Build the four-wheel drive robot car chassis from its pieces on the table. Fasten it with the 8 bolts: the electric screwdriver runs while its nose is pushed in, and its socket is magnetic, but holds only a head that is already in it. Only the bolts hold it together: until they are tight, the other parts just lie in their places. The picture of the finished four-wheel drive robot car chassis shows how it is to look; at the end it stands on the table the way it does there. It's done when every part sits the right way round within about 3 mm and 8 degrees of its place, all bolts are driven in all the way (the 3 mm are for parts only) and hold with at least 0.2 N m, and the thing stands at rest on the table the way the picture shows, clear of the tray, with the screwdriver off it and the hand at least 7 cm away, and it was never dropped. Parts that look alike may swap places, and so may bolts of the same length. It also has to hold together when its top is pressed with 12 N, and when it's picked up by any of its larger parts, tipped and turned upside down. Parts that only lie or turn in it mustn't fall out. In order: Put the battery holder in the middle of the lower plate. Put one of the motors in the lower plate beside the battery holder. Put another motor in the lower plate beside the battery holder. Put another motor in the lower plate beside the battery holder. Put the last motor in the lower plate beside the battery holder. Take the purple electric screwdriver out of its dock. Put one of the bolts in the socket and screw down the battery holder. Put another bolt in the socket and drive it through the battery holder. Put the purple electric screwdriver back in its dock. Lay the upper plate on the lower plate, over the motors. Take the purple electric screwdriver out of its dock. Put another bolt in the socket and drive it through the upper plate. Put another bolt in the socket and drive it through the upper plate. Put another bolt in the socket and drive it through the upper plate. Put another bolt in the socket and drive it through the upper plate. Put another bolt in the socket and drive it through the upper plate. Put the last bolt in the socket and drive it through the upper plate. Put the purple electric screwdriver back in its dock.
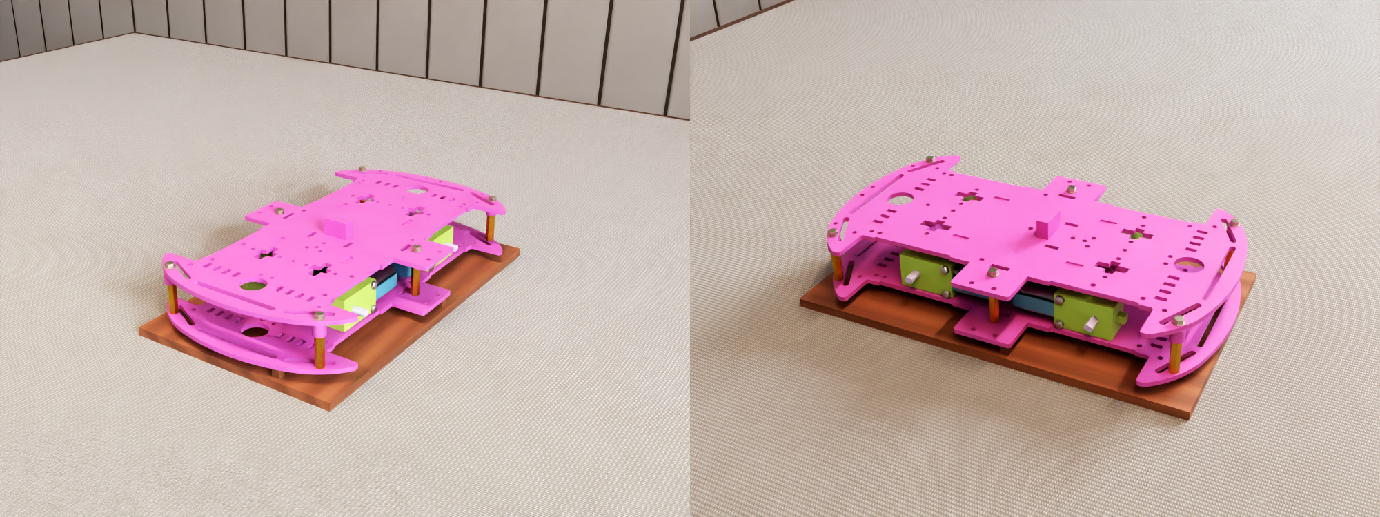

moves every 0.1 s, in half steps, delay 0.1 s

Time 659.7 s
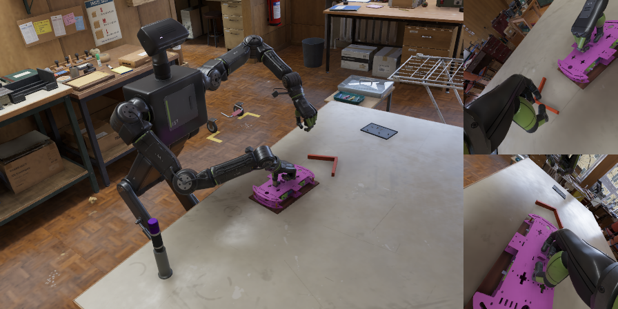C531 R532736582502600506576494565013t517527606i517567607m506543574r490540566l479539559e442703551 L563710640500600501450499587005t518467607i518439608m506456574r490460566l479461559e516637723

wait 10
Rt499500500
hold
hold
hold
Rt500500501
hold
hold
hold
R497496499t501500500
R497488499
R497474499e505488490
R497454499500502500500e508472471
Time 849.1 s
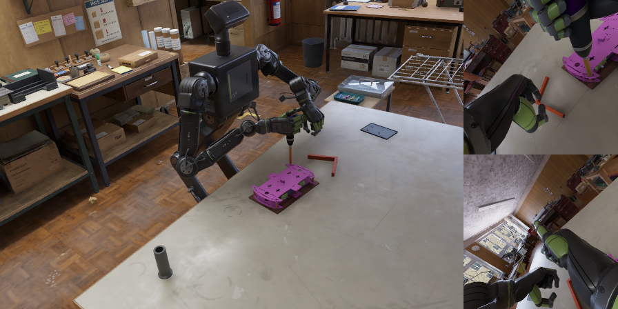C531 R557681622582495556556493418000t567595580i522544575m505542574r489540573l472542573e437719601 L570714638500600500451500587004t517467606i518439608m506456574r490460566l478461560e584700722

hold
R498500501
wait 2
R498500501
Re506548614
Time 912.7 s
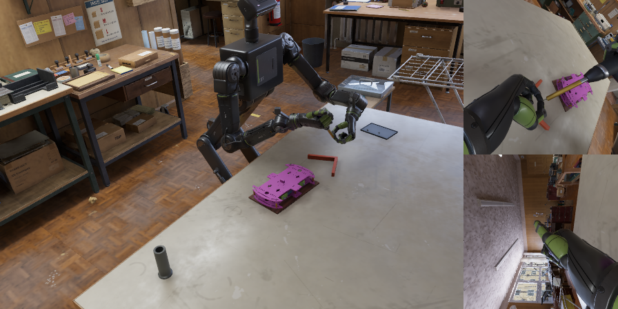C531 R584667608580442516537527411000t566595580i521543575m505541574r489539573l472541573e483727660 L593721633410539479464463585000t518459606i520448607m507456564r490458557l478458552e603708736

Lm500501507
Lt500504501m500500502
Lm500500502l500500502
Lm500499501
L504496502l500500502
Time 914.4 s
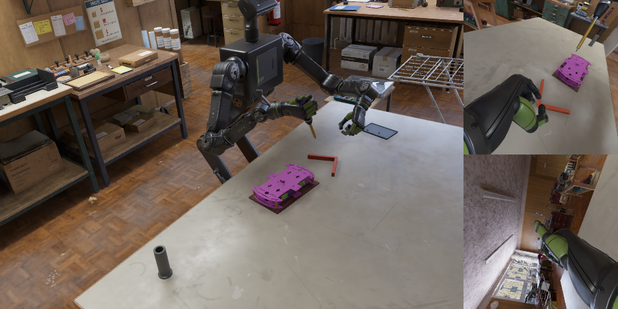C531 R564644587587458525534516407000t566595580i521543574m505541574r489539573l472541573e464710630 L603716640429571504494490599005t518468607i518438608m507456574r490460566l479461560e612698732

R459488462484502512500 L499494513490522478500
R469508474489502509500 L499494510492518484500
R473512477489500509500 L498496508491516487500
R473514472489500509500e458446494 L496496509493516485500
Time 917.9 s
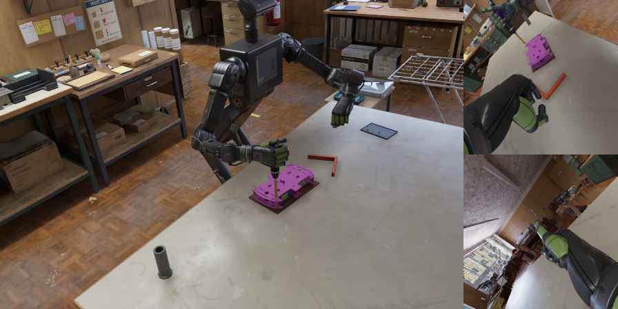C531 R538679559594496533533492406000t566595580i521543574m505541574r489538572l472541573e453707632 L603714650500600500565500576005t518468607i518438608m507456574r490460566l479461560e618692736

hold
R499498506
hold
R499498503
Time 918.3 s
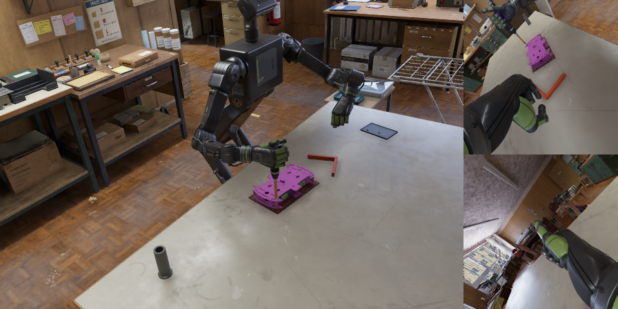C531 R537680559594496533533492406000t566595580i521543574m505541574r489538572l472541573e453708632 L603714650500600500565500576005t518468607i518438608m507456574r490460566l479461560e618692736

R499498503
hold
hold
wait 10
R499500503
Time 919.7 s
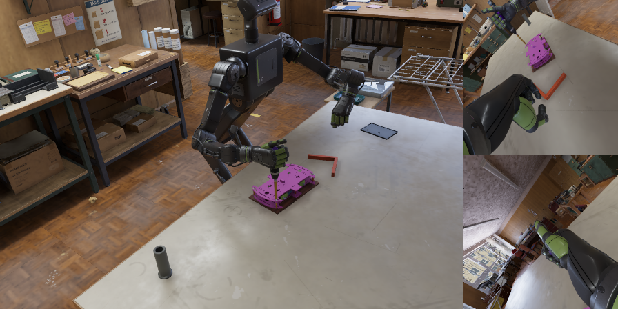C531 R537680559594496533533492406000t566595580i521543574m505541574r489538572l472541573e453708632 L603714650500600500565500576005t518468607i518438608m507456574r490460566l479461560e618692736

R499504503
R499506503
R499506503
R499510503
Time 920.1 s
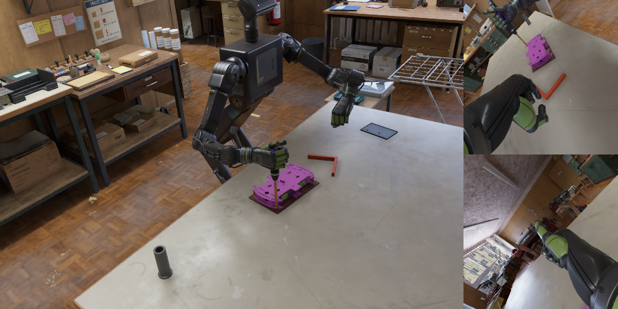C531 R537681559594496533532492406000t566595580i521543574m505541574r489538572l472541573e454708632 L603714650500600500565500576005t518468607i518438608m507456574r490460566l479461560e618692736

hold
hold
R501506502
hold
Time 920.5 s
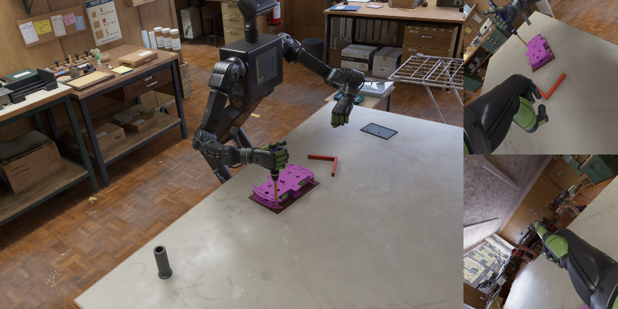C531 R537682559594496533533492406000t566595580i521543574m505541574r489538572l472541573e454709633 L603714650500600500565500576005t518468607i518438608m507456574r490460566l479461560e618692736

hold
Re516512506
R499506503
R499506503500500500500
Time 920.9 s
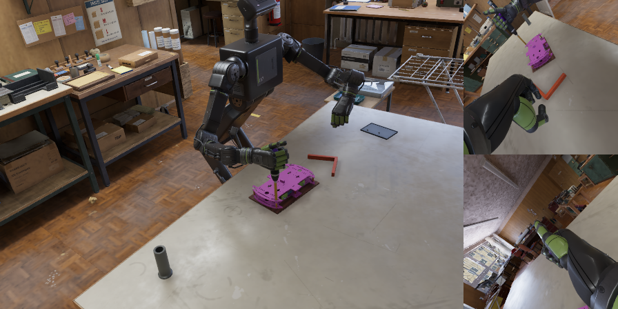C531 R537682559594496533532492406000t566595580i521543574m505541574r489538572l472541573e455709633 L603714650500600500565500576005t518468607i518438608m507456574r490460566l479461560e618692736

R499508503
hold
L502498503
L506500506500494500500
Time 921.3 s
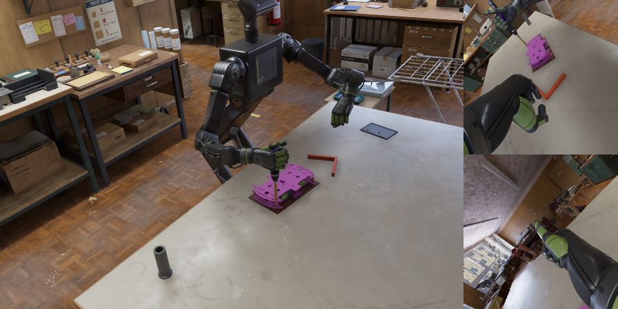C531 R537682559594497533532492406000t566595580i521543574m505541574r489538572l472541573e456710633 L603714650500600500565500576005t518468607i518438608m507456574r490460566l479461560e618692736

L512500511498486501500
R499508503 L523502518498478504500
L537504524498468504500
L549508528498456504500
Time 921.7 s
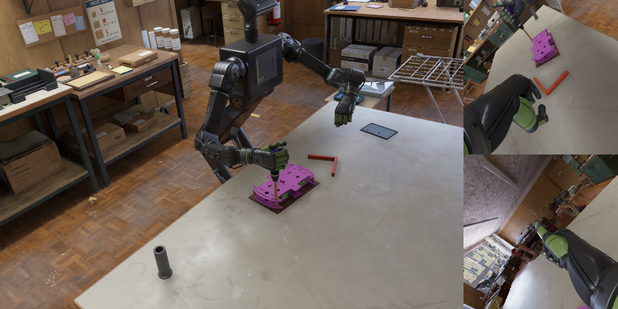C531 R537683559594497533532492406000t566595580i521543574m505541574r489538572l472541573e456710633 L607715653498600499555502584005t518468607i518438608m507456574r490460566l479461560e619693740

R500506500 L555508531499450506500
L558510535499448506500
R498508501 L556512536499446506500
L554512537497444507500
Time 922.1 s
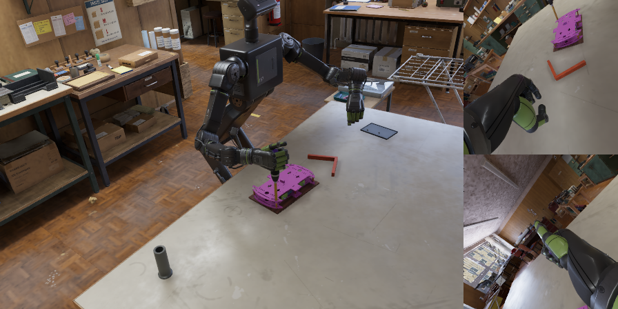C531 R537683559594497533532492406000t566595580i521543574m505541574r489538572l472541573e456710633 L617717658495600497525504597005t518468607i518438608m507456574r490460566l479461560e619696752

L554512537496446505500
L553510535498446504500
L555508534499446506500
R500508500 L558510535499446506500
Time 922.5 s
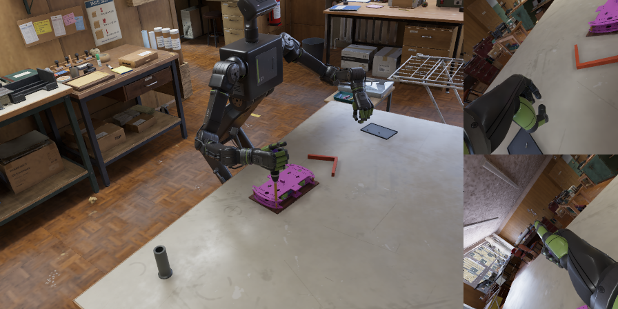C531 R537683559594497533532492406000t566595580i521543574m505541574r489538572l472541573e456710633 L631720667493599492477506597005t518468607i518438608m507456574r490460566l479461560e618698763

L557512537499446506500
R498508501 L558512535497446507500
R498508501 L559510533498446504500
L558512535499444506500
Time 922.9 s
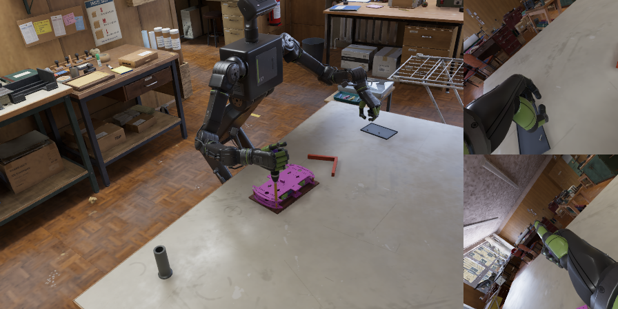C531 R537683559594497533532492406000t566595580i521543574m505541574r489538572l472541573e456710633 L644723674492599487440506580005t518468607i518438608m507456574r490460566l479461560e616700769

L556512536499446506500
Rm500501495r499501496l500500498 L556512536499446506500
R498510501i501501495 L548516531499446506500
R498510501 L533530522498446504500
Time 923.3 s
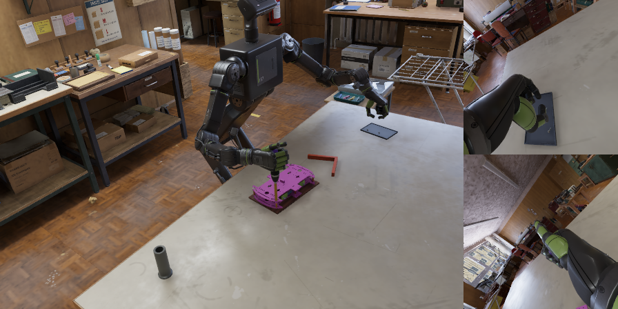C531 R537683559594497533533492406000t566595580i521542574m505541574r489538572l472541573e456710633 L657726682494598483412503548005t518468607i518438608m507456574r490460566l479461560e613703771

L516542511498450504500
L507546503499460503500
L501544497499470503500
L496548498
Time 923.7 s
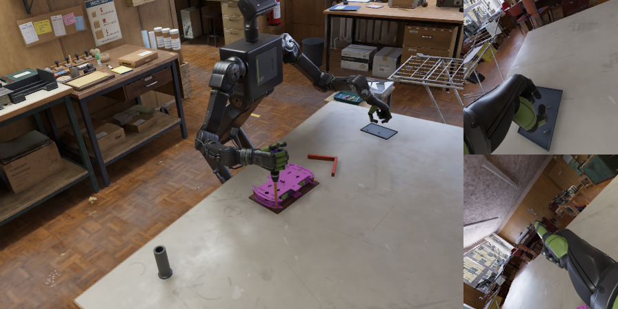C531 R537683559594497533533492406000t566595580i522542574m505541574r488538572l472541573e456710633 L661734684497598480402501519005t518468607i518438608m507456574r490460566l479461560e609708766

L497546499
L500534500
L500522500
L499508498
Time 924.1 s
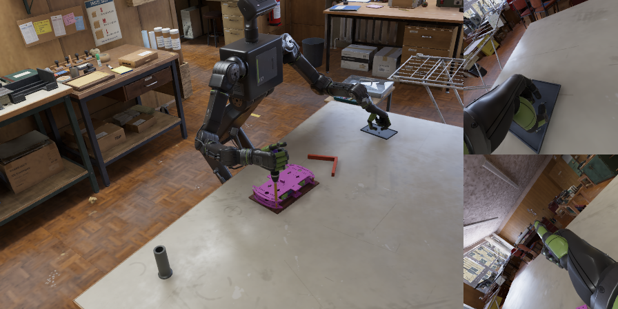C531 R537683559594497533532492406000t566595580i522542574m505541574r488538572l472541573e456710633 L661744683497598479401500512005t518468607i518438608m507456574r490460566l479461560e606711765

hold
hold
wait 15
L500502500500498500500
L503512501
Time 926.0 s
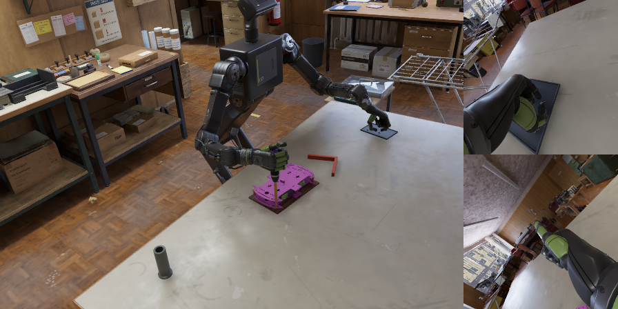C531 R537683559594497533532492406000t566595580i522542574m505541574r488538572l472541573e456710633 L661745683497598479401500512005t518468607i518438608m507456574r490460566l479461560e605711765

L504518500500498500500
L503518501
L500516500
L498516501
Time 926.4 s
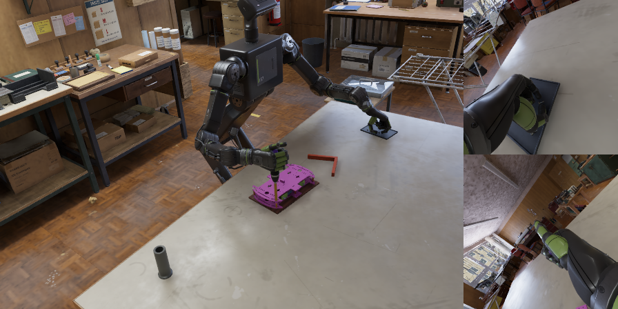C531 R537683559594497533532492406000t566595580i522542574m505541574r488538572l472541573e456710633 L661748683497598479401500511005t518467606i518438608m507456574r490460566l479461560e605712764

L498516501
R502510499
L498512501t500500501
Li500501501
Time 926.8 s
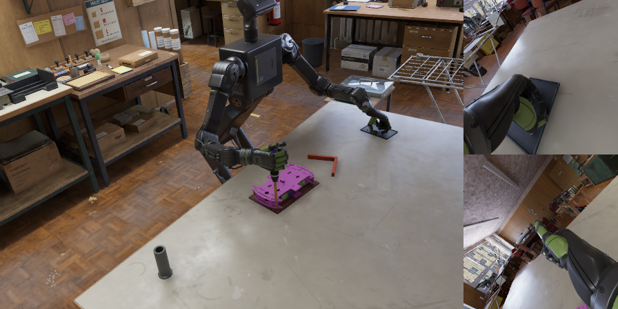C531 R537683559594497533532491406000t566595580i522542574m505541574r488538572l472541573e456710633 L662748683498598479401500511005t518467606i518439607m507456574r490460566l479461560e604712764

hold
R502510499 Lt500500502
Li500500501
hold
L498512501
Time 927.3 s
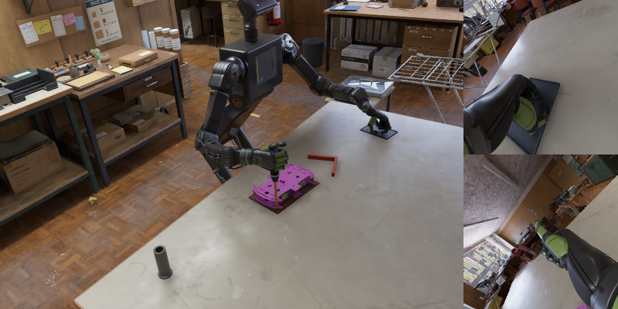C531 R537683559594497533532492406000t566595580i522542574m505541574r488538572l472541573e456710633 L662748683498598479401500511003t518466606i518440608m507456574r490460566l479461560e604712764

Lt500497501i500502500
Lt500498500
L498510501t500496498i500504498m500500498r500500498l500500498
Lt500495498i501506498m500500497r500500497
Li501505498m500500497l501500497
Lm500500497r500500497
Lt500498500i500502500m500500497r500500497l501499497
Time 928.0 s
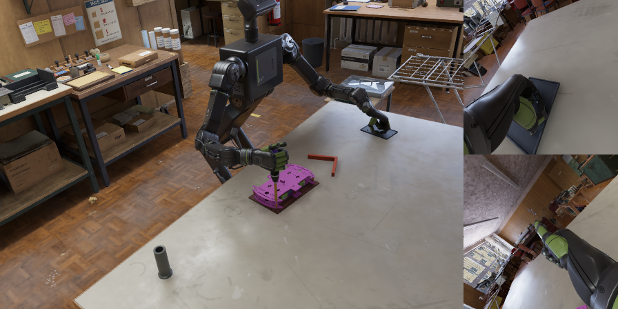C531 R537683559594497533532492406000t566595580i522542574m505541574r488538572l472541573e456710633 L662748683498598479401500511000t518462604i519445605m507456571r490460563l479461558e604712764

L498506501t500498500m500500497
L498508501t500498500i500502500m500500497r500500497l500500498
Lt500497500i500502500m500500497r500499497l500500498
Li500503500m500500497l500500498
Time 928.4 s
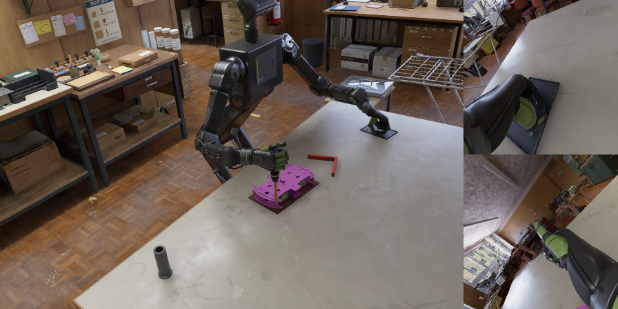C531 R537683559594497533532492406000t566595580i522542574m505541574r488538572l472541573e456710633 L662748683498598479401500511000t518460604i519446605m507456567r490460560l479460554e604712764

L498510501m500500497r500499497l500499498
Lm500500497r500499498
Lt500496499m500499498l500499499
Lr500499499l500499499
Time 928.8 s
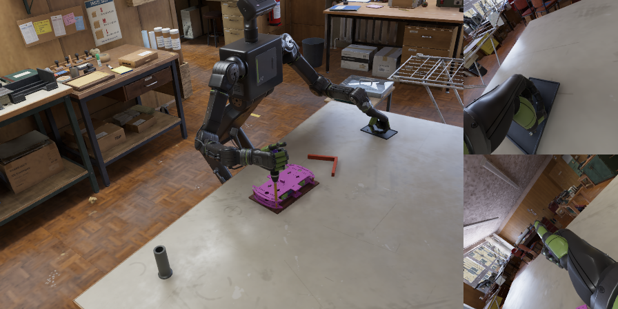C531 R537683559594497533532492406000t566595580i522542574m505541574r488538572l472541573e456710633 L662748683498598479401500511000t518460604i519447606m507456564r490459557l479460552e604712764

Lr500499499
Ll500499499
Lr500499499
hold
Le436546455
hold
Li501504499
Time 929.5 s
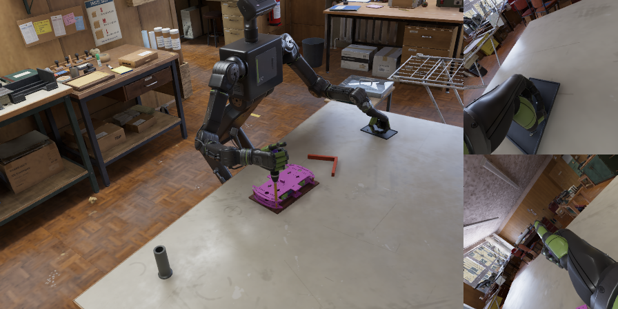C531 R537683559594497533532492406000t566595580i522542574m505541574r488538572l472541573e456710633 L662748683498598479401501511000t518460604i519447606m507455563r490457556l478458551e599716760

hold
L497510502
L497502502
L497492502
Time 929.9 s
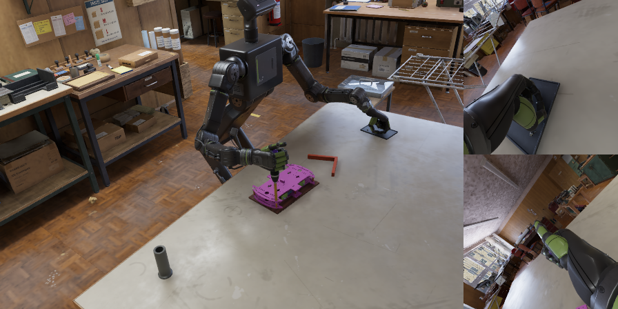C531 R537683559594497533532492406000t566595580i522542574m505540574r488538572l472541573e456710633 L662748683498598479401500511000t518460604i520446606m507455563r490457556l478458551e597718759

L499488503500488500500
L502488503500474500500t501495498i500505497
L501494502500462500500
L501496502502452499500
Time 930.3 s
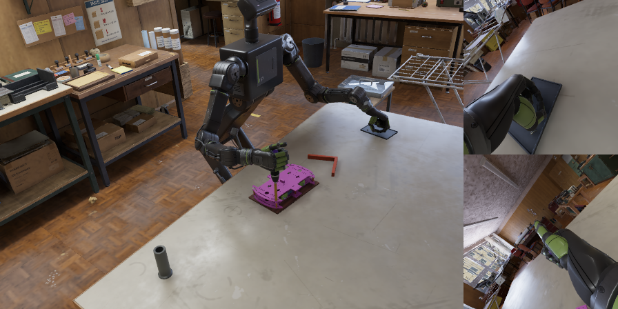C531 R537684559594497533532492406000t566595580i522542574m505540574r488538572l472541573e456710633 L662747683499598479400500501000t517460605i519447607m507455563r490457556l478458551e596718756

L502498503502448499500
L502498503500446500500e509488461
L503498505500444500500e528476470
L504498507502442499500
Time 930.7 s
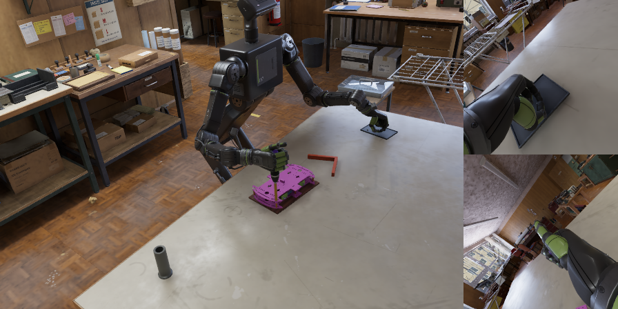C531 R537684559594497533532492406000t566595580i522542574m505540574r488538572l472541573e456710633 L662747684506598480405500469000t518460605i519447607m507455563r490457556l478458551e594718747

L503500505500446500500e506482449
L502500503500450500500
L501498502500460500500
L498498501501470502500
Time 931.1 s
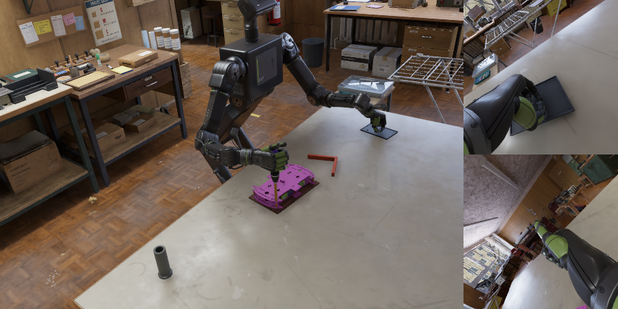C531 R537684559594497533532492406000t566595580i522542574m505540574r488538572l472541573e456710633 L664747685515598485429500429000t518460605i519447607m507455563r490457556l478458551e596713737

L498504501501482502500
L499510503500492500500
L501508502
hold
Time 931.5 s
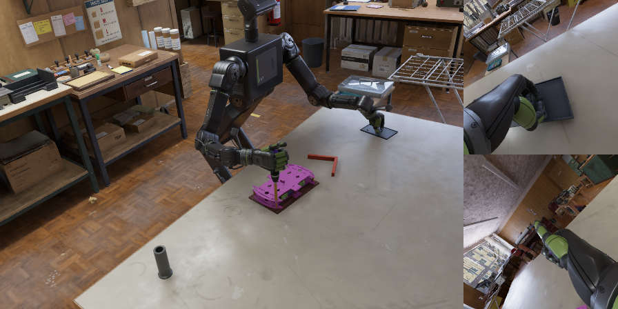C531 R537684559594497533532492406000t566595580i522542574m505540574r488538572l472541573e456710633 L664748685517598488441500419000t518460605i519447607m507455563r490457556l478458551e596712732

hold
hold
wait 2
Lt501496498i501504498
Lt500499499i500501499
